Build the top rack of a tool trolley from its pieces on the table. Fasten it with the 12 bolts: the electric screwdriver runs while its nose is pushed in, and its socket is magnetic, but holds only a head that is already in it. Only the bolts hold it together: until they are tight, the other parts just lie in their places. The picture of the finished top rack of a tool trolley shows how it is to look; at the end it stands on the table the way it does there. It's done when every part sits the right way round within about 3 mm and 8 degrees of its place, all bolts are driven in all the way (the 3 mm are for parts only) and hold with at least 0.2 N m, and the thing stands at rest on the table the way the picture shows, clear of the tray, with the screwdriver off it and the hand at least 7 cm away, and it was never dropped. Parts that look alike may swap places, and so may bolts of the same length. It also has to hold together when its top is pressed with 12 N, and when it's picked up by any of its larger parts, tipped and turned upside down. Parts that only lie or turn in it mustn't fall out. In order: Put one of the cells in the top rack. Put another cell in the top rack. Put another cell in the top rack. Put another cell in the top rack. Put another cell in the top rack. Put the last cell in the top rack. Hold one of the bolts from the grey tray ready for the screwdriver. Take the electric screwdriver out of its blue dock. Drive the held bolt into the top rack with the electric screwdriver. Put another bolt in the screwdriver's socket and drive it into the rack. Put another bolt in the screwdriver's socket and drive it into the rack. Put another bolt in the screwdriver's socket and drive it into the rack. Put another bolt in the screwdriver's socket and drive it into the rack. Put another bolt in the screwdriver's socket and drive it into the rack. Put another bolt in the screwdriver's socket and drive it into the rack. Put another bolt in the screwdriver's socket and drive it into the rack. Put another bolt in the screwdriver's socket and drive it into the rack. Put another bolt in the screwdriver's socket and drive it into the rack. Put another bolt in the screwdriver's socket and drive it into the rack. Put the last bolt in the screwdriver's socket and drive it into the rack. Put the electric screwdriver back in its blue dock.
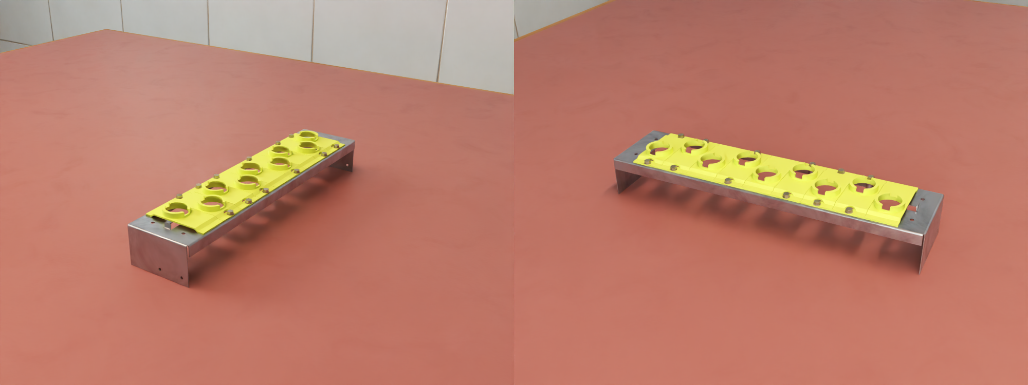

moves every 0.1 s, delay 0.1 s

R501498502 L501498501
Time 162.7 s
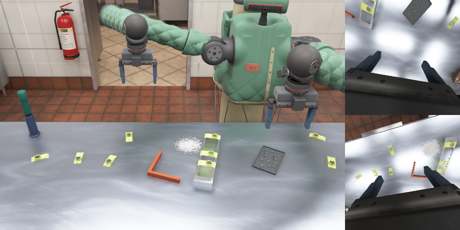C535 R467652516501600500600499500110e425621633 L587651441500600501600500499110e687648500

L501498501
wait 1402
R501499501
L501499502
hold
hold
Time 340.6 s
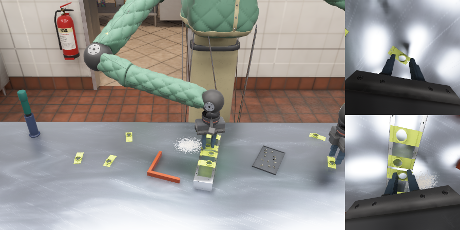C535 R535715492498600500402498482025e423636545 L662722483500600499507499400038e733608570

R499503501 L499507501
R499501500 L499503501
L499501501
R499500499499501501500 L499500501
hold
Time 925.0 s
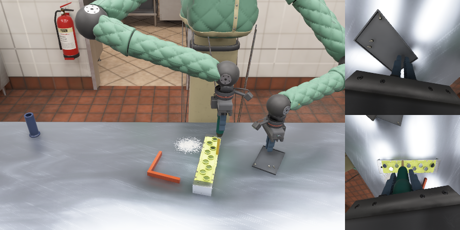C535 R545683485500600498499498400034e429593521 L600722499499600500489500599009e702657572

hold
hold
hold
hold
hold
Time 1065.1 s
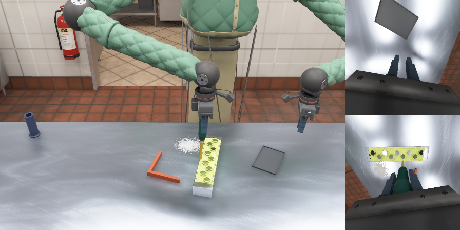C535 R527678473502600499499499400034e417588528 L624692493499600500527500596020e720640577

R499505500
R498504500
R499502499
hold
R501499501
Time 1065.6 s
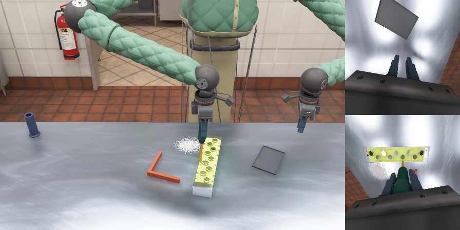C535 R527680472502600499499499400034e418589528 L624692493499600500527500596020e720640577

R501499502
R500500503
R499500504
R498500504
R497500502
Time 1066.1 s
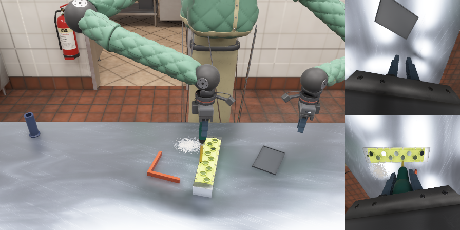C535 R527680473502600498499498400034e418589528 L624692493499600500527500596020e720640577

hold
R498500500
R499500500
hold
R500500501
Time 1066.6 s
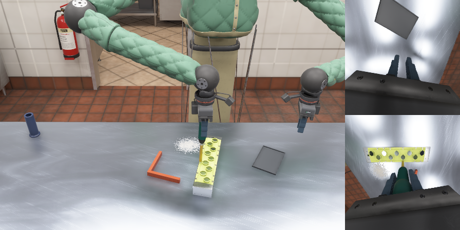C535 R527680473502600499499499400034e418589528 L624692493499600500527500596020e720640576

hold
R499501501
R499503501
hold
R499502501
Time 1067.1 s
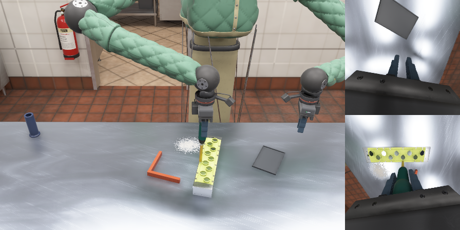C535 R527681473501600499499499400034e418590528 L624692493499600500527500596020e720640576

hold
hold
hold
hold
hold
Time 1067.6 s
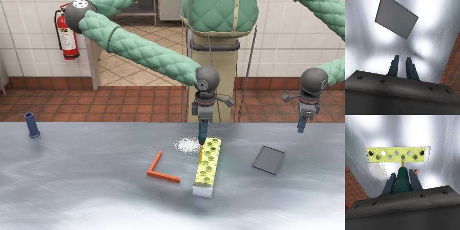C535 R527681473501600499499499400034e418590528 L624692493499600500527500596020e720640576

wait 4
R499500501
R499502501
R499503501
R499504502
hold
R499503502
hold
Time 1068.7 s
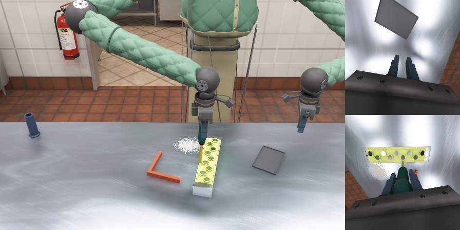C535 R527682473501600499499499400034e418590528 L624692493499600500527500596020e720640576

R499503501
hold
hold
hold
R499503501
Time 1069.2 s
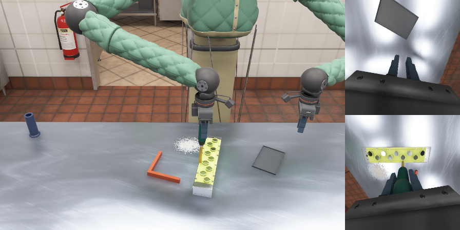C535 R527682473501600499499499400034e418591528 L624692493499600500527500596020e720640576

hold
R499503502
hold
hold
hold
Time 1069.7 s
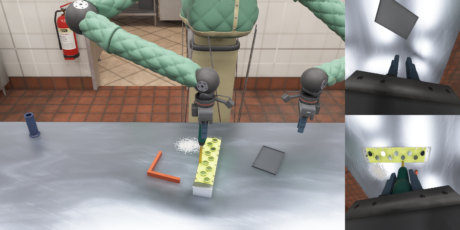C535 R527683473501600499499499400034e418591528 L624692493499600500527500596020e720640576

hold
hold
hold
hold
hold
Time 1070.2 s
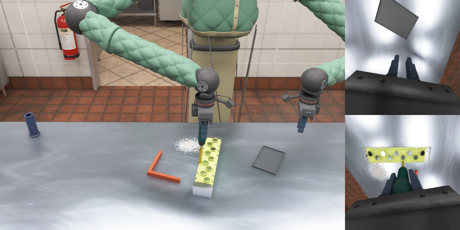C535 R527683473501600499499499400034e418591528 L624692493499600500527500596020e720640576

hold
hold
hold
hold
hold
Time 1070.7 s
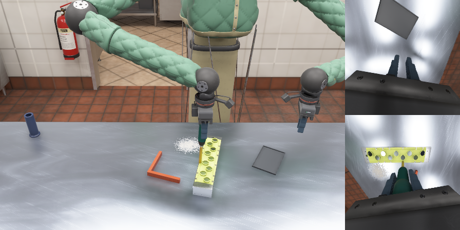C535 R527683473501600498499498400034e418591528 L624692493499600500527500596020e720640576

hold
hold
hold
hold
R500502501
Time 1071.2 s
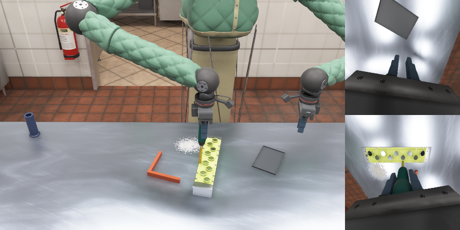C535 R527683473501600499499499400034e418591528 L624692493499600500527500596020e720640576

hold
hold
R499502502
hold
hold
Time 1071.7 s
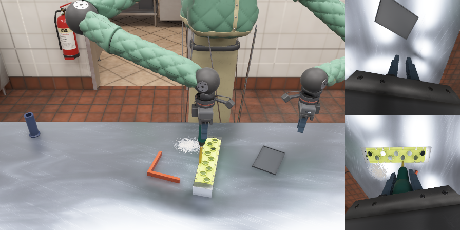C535 R527683473501600498499498400034e418591528 L624692493499600500527500596020e720640576

hold
hold
hold
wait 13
R499501503499500500500
R500500506497500500500
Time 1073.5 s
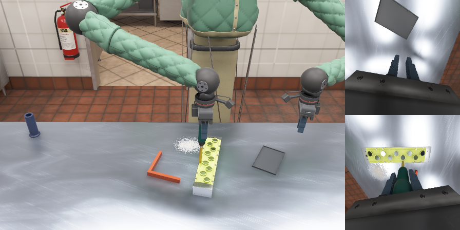C535 R527683473501600498499498400034e418591528 L624692493499600500527500596020e720640576

R501500509494500501500
R502500513491500501500
R502501515489500502500
R502503517487500502500
R503505518487500503500e502505499
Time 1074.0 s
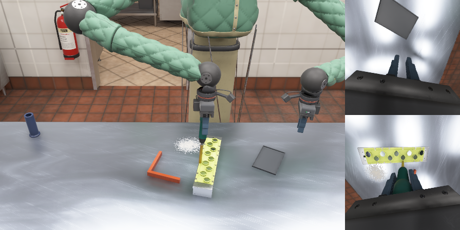C535 R528683479497598480500480402033e416591530 L624692493499600500527500596020e720640576

R503505518487500503500
R503504518488500503500
R503503516490500502500
R502501514492500501500
R502497510496500501500
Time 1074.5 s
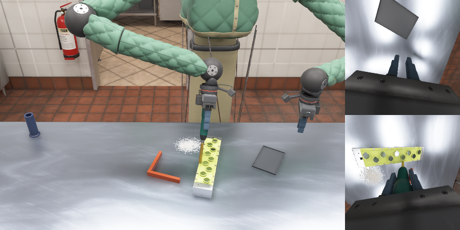C535 R530685486492591459501459409034e417594530 L624692493499600500527500596020e720640576

R498491507498500500500
R493484505500500500500
R484477506
R475472507502500499500e478480515
R466471509503500499500
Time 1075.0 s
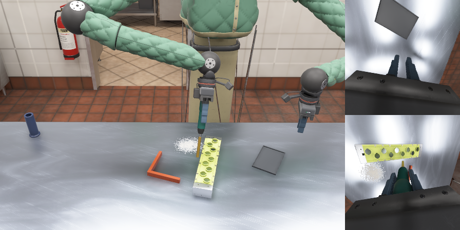C535 R526679489492591458501458409034e413592532 L624692493499600500527500596020e720640576

R457471510503500499500
R452475511503500499500
R449478512503500500500e462480540
R449480513503500500500
R449482513503501500500
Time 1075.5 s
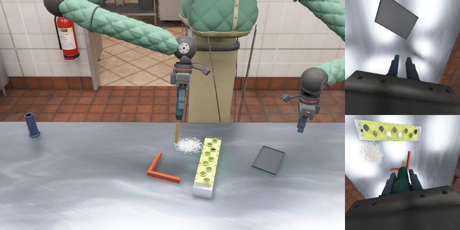C535 R501665494494593464501464407034e390579554 L624692493499600500526500596020e720639577

R450485513504501499500
R450485512504500499500e471487547
R449486513503500499500
R448487514503500500500
R449489514503500500500
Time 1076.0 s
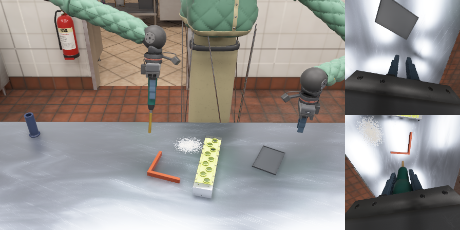C535 R478659500496595469500469405034e376574576 L624692493499600500526500596020e720639577

R448489513503500500500
R450490512503500499500
R451490511503500500500
R450490511503500500500
R449490511503500500500
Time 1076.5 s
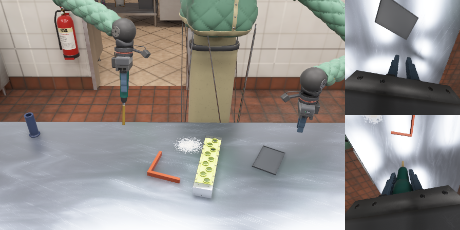C535 R448655507497597475500475403034e365571609 L623692493499600500527500596020e719639576

R448490512503500499500
R447491512504500500500
R448492512504501500500
R451492512503500500500e498502530
R451492513503500500500
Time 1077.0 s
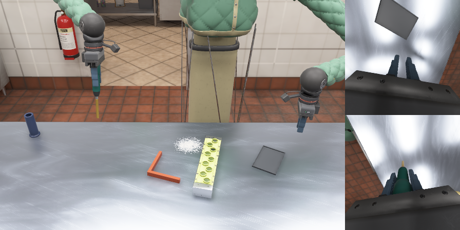C535 R421651512498598481499481402034e363570631 L623692493499600500527500596020e719639576

R449493514503500500500
R450493513503500499500e501502523
R450496513503500499500 Le497499496
R449496512503500500500e501504516
R448496513503500500500 Le497497497
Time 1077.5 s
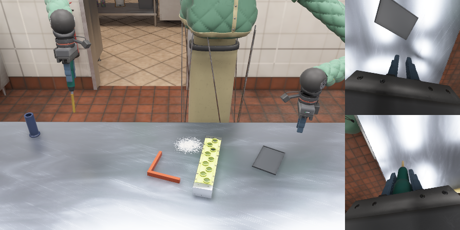C535 R395649519500599487499487401034e364570646 L624692493499600500526500596020e720640576

R448499514503501500500e501506512
R448497512503500500500 Le496498497
R449502513503500500500e501507505
R450499511503500500500 Le496497497
R452505513503500500500e500506500
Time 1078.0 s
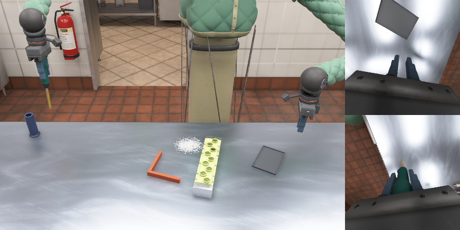C535 R370651524501600492499492400034e364570652 L623692493499600500527500596020e720640576

R451505512503500500500 Le496497497
R453512513503500500500e499506494
R458510510503500500500 Le496497497
R467514510e499506490
R477509506501500500500 Le496497497
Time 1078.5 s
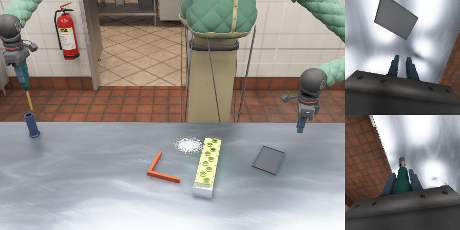C535 R346657530502600498499498400034e364571653 L623692493499600500527500596020e720641576

R487511506e499506491
R493503503 Le496498497
R497503503e499505492
hold
hold
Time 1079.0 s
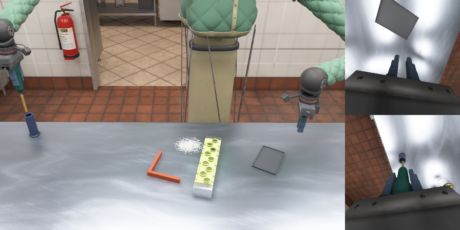C535 R340661532502600498499498400034e364570652 L624692493499600500527500596020e720639576

hold
hold
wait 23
R501498501
R501500501
R502504501
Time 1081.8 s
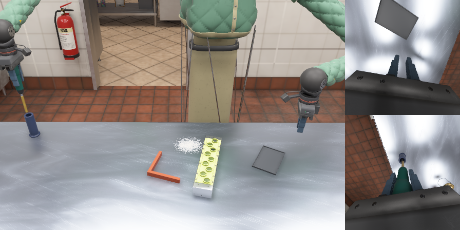C535 R340662531502600498499498400034e364571652 L624692493499600500527500596020e720640576

R502510501
R501516501
R501521501
R501526502
R502529501
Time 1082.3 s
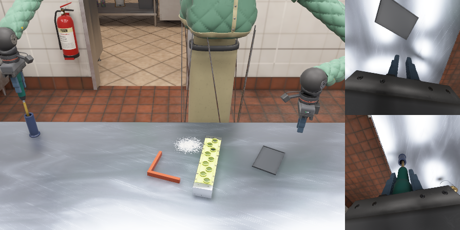C535 R340672531502600498499498400034e364571648 L624692493499600500527500596020e720640576

R502529501
R502525502
R502520502
R502515502
R502511501
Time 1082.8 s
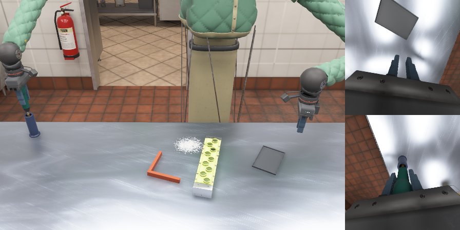C535 R341685531502600498499498400034e363571643 L623692493499600500527500596020e720640576

R501506501
R501502501
hold
hold
hold
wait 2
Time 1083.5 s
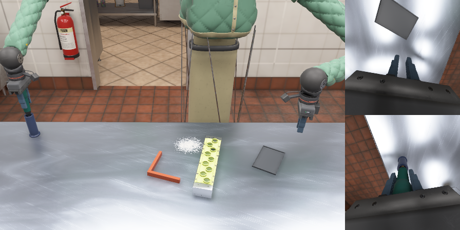C535 R341688532502600498499498400034e363572641 L623692493499600500527500596020e720640576

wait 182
R501498501
R501500502
R501502502
R501504502
R501504501
R501503501
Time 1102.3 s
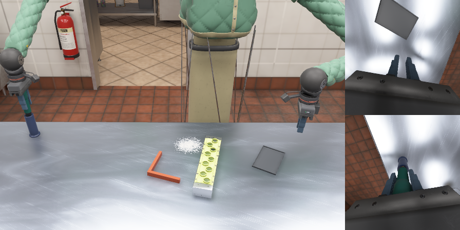C535 R341690532502600498499498400034e363572640 L624692493499600500527500596020e720640576

R501501501
hold
hold
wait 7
R502499501500500499524
hold
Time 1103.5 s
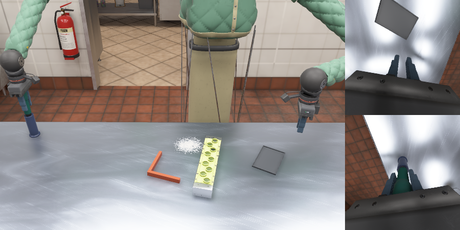C535 R341691532502600498499498400035e363572640 L623692493499600500527500596020e720640576

hold
hold
hold
R501496502
R501494502
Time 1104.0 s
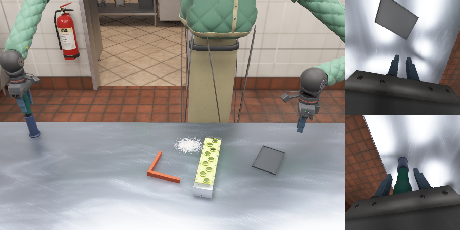C535 R341692532503600498499498400058e363572639 L624692493499600500527500596020e720640576

R501489501
R501483500
R500474500
R501467500e501502509
R501461502
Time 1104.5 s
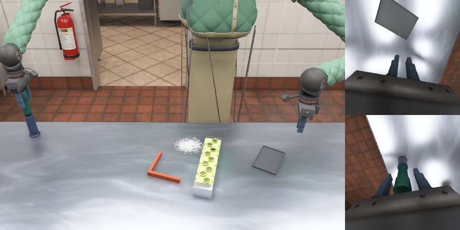C535 R341682532503600498499498400058e363571644 L624692493499600500527500596020e720640576

R501456503
R501456508 L501498501
R502461513
R501468518e503501520
R501472521 Le496500497
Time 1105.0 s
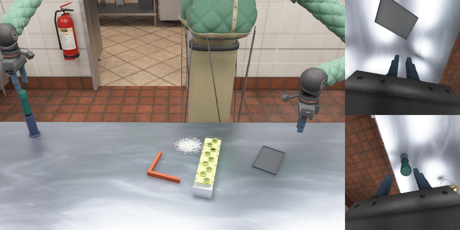C535 R341663536502600498499498400058e365570656 L623692493499600500527500596020e720641576

R501480518e503502515
R501484513 Le496497497
R501494507e500506502
Le496496497
Re499507496
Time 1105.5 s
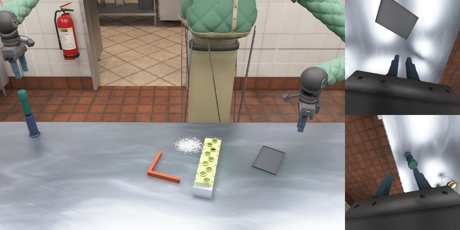C535 R341657542503600498499498400058e366569662 L624692493499600500526500596020e720640576

R501497501 Le496498498
Re499505496
Le497498497
Re499505495
hold
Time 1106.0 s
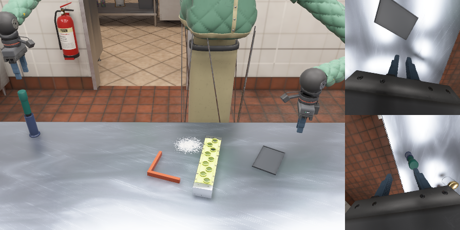C535 R341657542503600498499498400058e366570662 L624692493499600500527500596020e720640576

hold
hold
hold
hold
hold
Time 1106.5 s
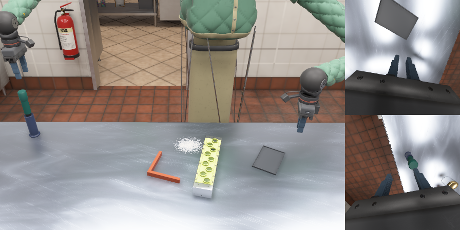C535 R341657542503600498499498400058e366571662 L623692493499600500527500596020e720641576

hold
hold
hold
hold
hold
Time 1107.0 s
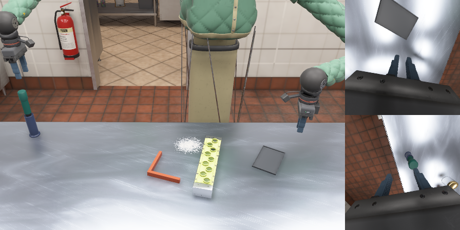C535 R341657542503600498499498400058e366571662 L623692493499600500527500596020e720641576

done
